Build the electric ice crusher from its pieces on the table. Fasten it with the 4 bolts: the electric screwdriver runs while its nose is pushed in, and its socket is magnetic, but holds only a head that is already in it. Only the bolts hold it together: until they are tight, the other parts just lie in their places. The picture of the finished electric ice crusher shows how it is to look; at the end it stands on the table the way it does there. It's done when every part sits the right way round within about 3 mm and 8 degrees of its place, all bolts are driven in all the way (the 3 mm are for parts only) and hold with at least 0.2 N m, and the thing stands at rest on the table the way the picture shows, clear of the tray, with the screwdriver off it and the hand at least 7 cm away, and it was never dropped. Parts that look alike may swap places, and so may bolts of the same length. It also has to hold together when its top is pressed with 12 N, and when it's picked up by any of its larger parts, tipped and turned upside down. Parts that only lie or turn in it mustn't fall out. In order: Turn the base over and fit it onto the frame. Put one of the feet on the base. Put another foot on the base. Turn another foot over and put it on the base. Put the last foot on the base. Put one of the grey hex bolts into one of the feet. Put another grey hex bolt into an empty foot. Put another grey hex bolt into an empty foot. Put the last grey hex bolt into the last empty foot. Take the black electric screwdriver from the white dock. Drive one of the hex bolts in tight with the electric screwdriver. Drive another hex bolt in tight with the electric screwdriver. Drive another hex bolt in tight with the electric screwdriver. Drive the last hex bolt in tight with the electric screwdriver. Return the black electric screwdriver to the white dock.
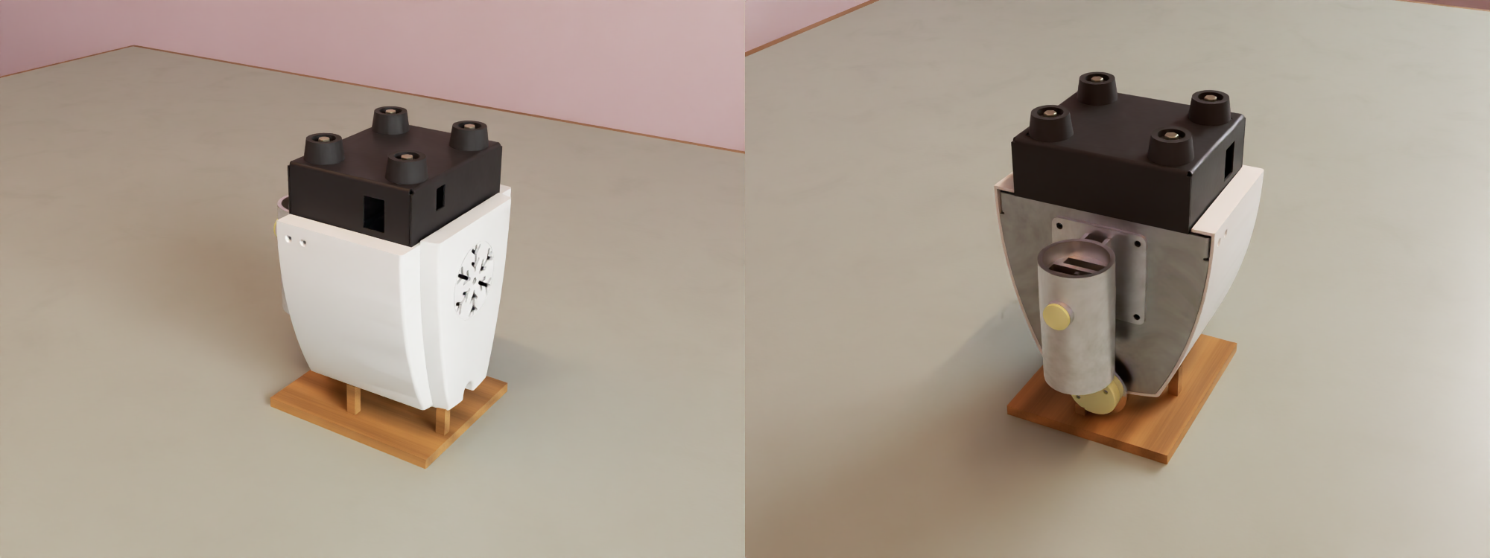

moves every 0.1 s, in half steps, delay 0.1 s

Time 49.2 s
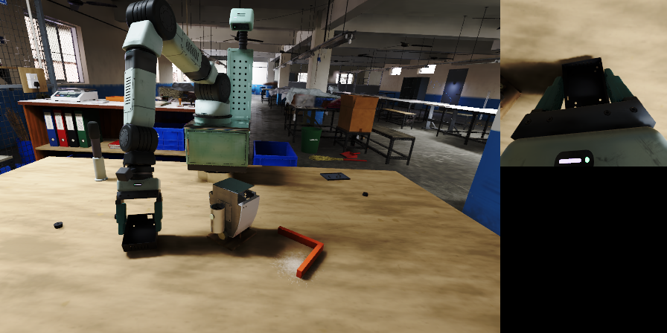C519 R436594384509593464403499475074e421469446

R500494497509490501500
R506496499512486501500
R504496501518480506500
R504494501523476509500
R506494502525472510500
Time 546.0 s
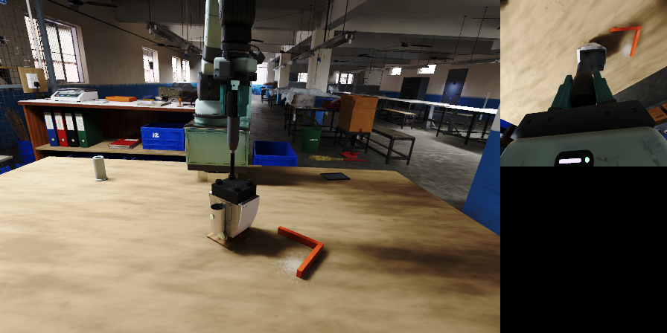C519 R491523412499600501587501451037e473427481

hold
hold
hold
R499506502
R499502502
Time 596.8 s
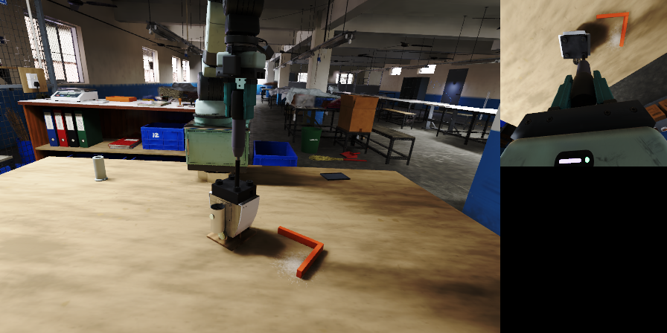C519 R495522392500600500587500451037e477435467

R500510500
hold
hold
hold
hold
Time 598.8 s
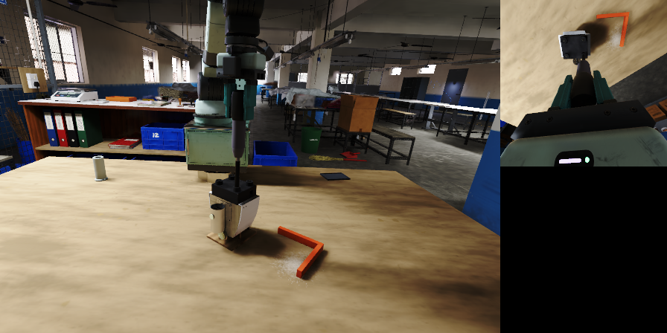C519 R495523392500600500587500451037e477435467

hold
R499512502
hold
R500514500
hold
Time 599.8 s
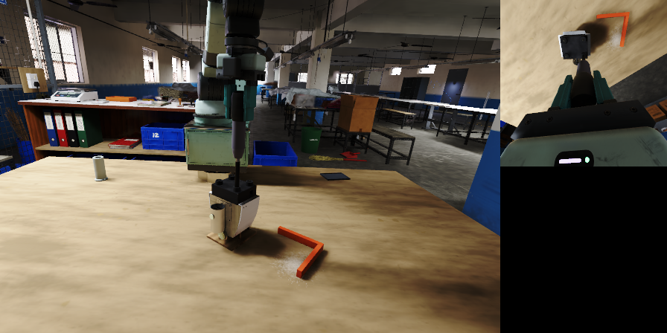C519 R495523392500600500587500451037e477435467

hold
hold
R499512502
hold
hold
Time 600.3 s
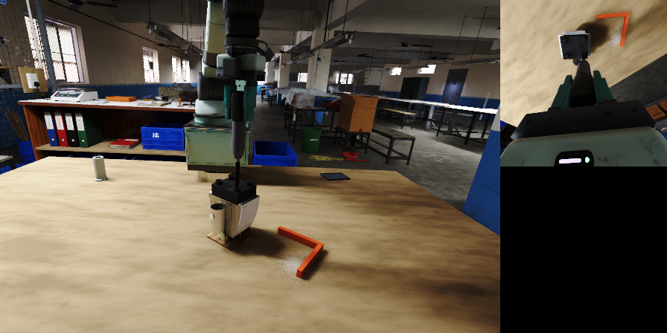C519 R495523392500600500587500451037e477435466

R500514500
hold
hold
hold
hold
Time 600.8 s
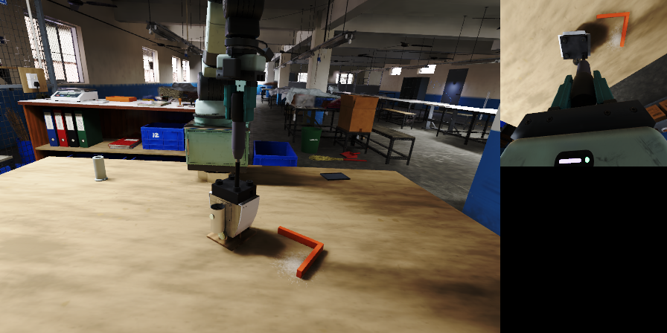C519 R495523392500600500587500451037e477435466

hold
hold
hold
hold
hold
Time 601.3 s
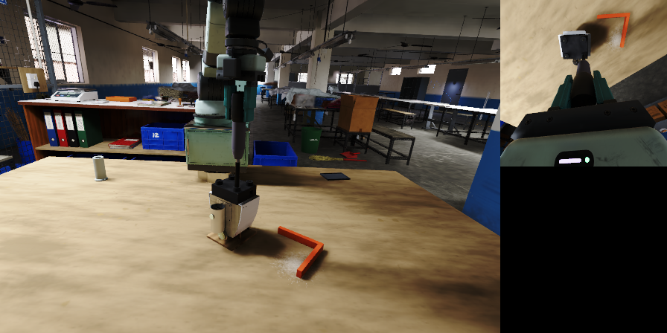C519 R495523392500600500588500452037e477435466

hold
hold
hold
hold
hold
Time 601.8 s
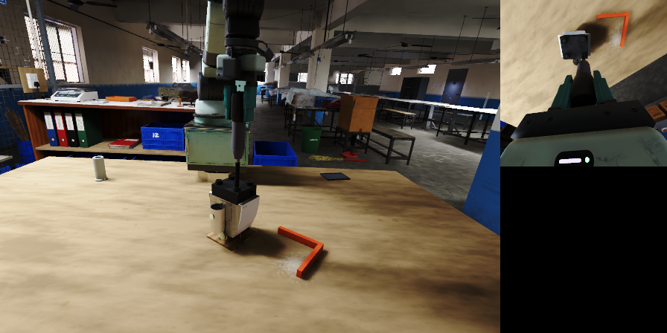C519 R495523392500600500587500451037e477435466

hold
hold
hold
hold
hold
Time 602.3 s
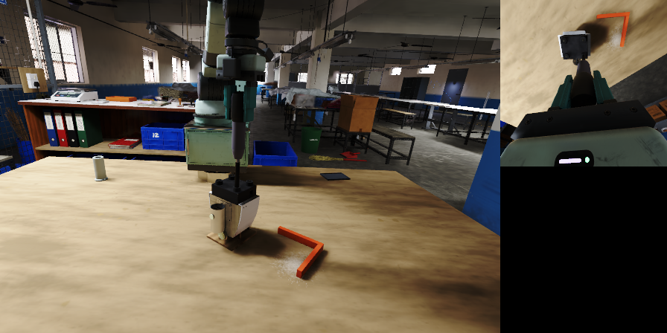C519 R495523392500600500587500451037e477435466

hold
hold
hold
hold
hold
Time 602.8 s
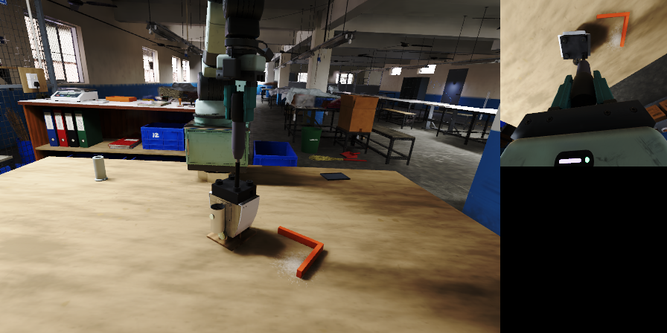C519 R495523392500600500587500451037e477435466

hold
hold
hold
hold
R500510500
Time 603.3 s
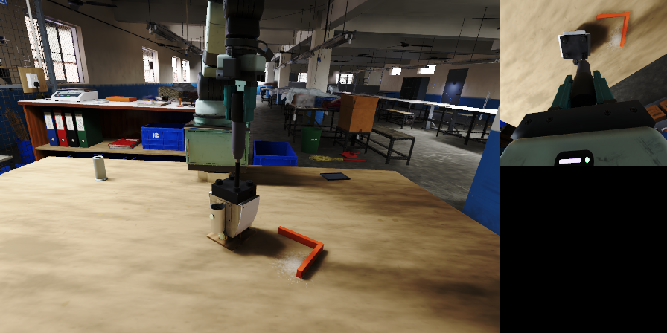C519 R495523392500600500587500451037e477435466

R498506499
R498498499
R493490500
R486480499
R472468502499502502500
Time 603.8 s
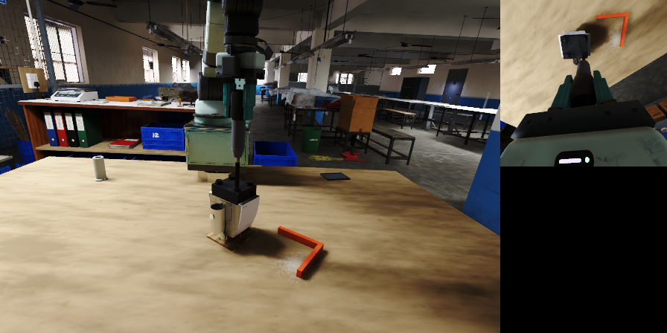C519 R494522392502600500587499451037e476435467

R451462506499504504500
R435466512500506503500
R412472515502510501500
R403478521500512500500
R396484528500512500500
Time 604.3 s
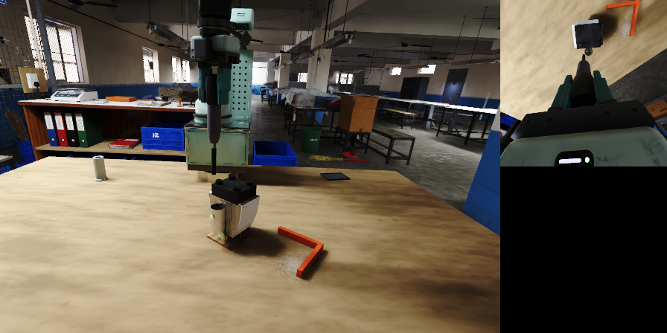C519 R475514396499600500583501445037e469430473

R392488533500512500500
R391490532500514500500
R389492533500514500500
R396494538500514500500
R401496542500516500500
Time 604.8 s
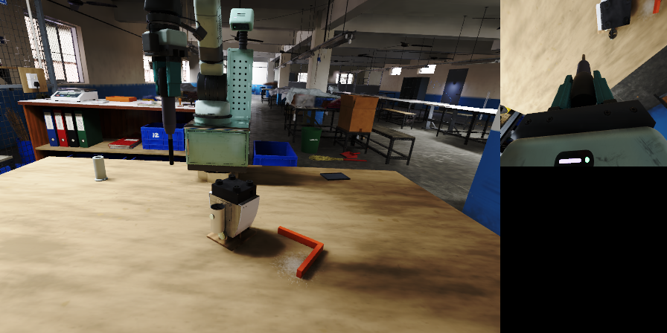C519 R447512404500600500576500435037e461426480

R400496546502516501500
R402494547502516501500
R402496547500516500500
R402498550500516500500
R409500555500516500500
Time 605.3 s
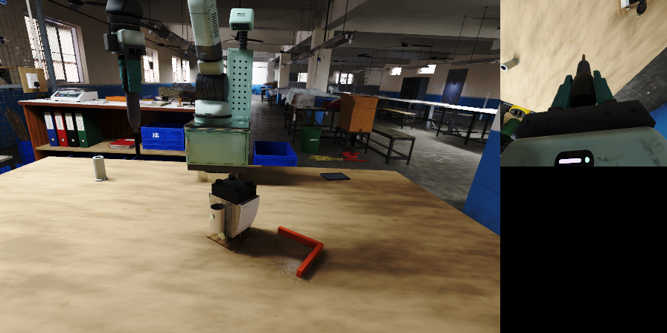C519 R422512417500600501566500425037e454424486

R408500562500518500500
R409502560500518500500
R409504560502516501500
R411506564502516501500
R418506566500516500500
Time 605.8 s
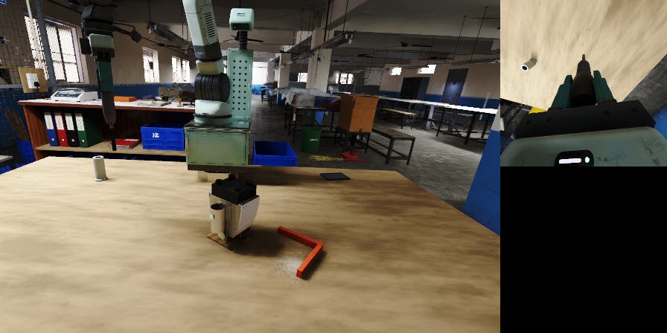C519 R398513433500600501554501416037e448424489

R419508567500518500500
R421510571500516500500
R421512579500516500500
R422512584500516500500
R428512586500516503500
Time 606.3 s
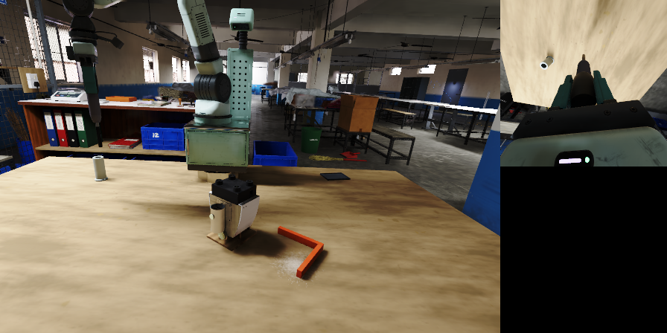C519 R377516453501600500540500408037e441425490

R431514588500516503500
R436518592502516501500
R443522589500514500500
R443528592500512500500
R448534588500510500500
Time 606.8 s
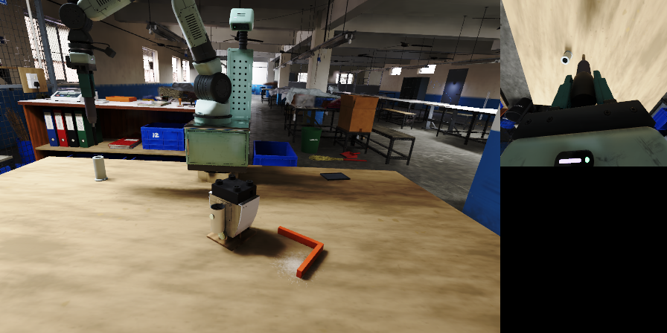C519 R361522476500600500528500404037e432427492

R452544584500510500500
R463552565502508501500
R473562547
R482566529
R489570515
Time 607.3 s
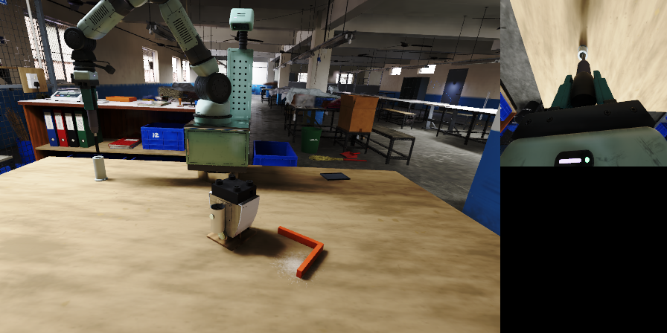C519 R351537492500600501523501403037e419433491

R495572504
R498572499
R498568499
R498558499
R498546499
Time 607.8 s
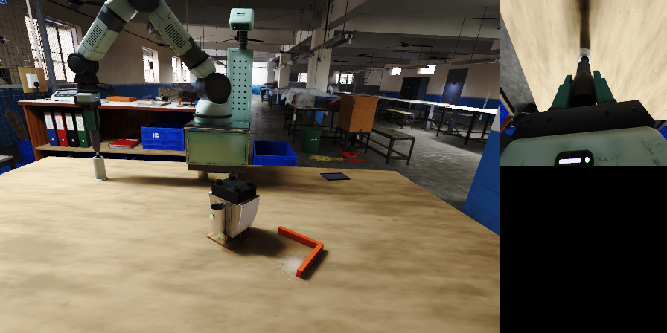C519 R350556492500600501523501403037e409441488

R500532500
R501518498
R500508500
R500504500
hold
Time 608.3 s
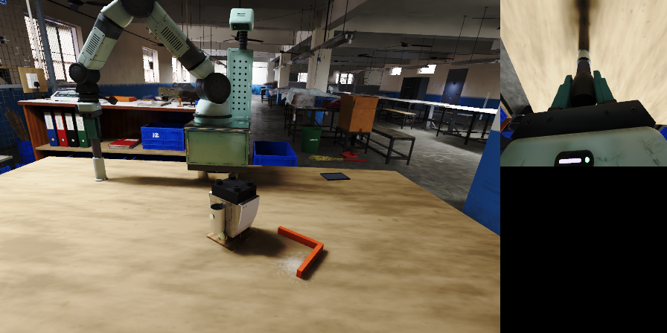C519 R351561492501600500523500403037e406443488

hold
hold
hold
hold
R499500502
R499502502
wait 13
R499506502500500500518
hold
hold
hold
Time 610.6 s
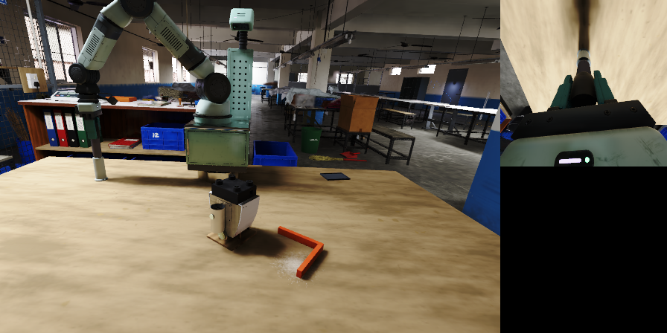C519 R350562492501600500523500403052e406444488

hold
hold
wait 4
R500496500
R498488499
R498478499
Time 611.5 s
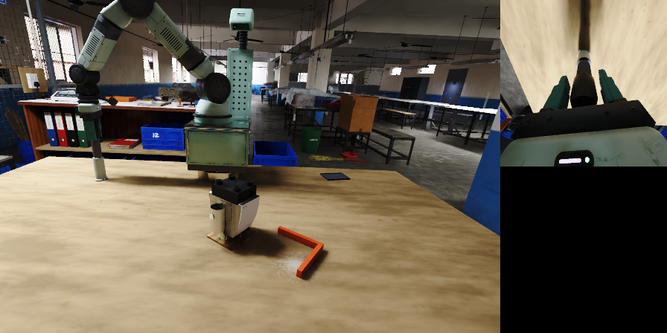C519 R350562492501600500523500403055e406444488

R501468498
R501454498
R500440500
R499436502
R499444502
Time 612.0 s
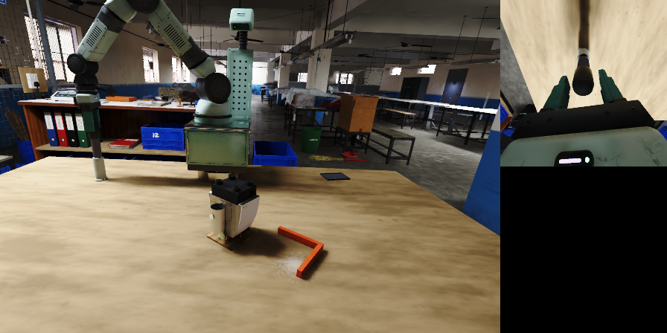C519 R350550492500600500523500403055e413438490

R498456503
R498468503
R499484502
R500492500
hold
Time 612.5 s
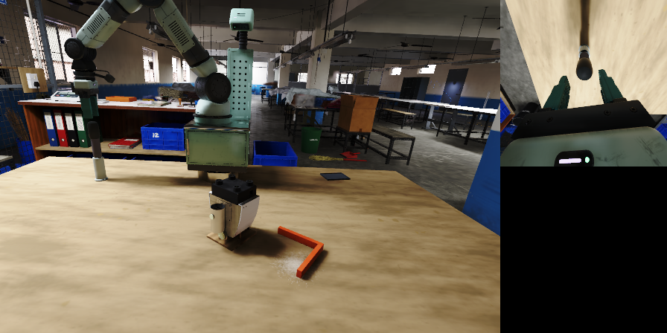C519 R350541492501600500523500403055e416435491

hold
hold
hold
hold
hold
